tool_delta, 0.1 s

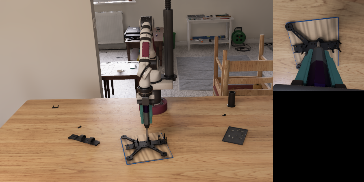R 8 701 1313, 0 100 -1, 100 0 -3, 28. Camera 830, -2 38 92, 100 6 0

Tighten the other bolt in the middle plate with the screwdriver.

R500500494500501499472
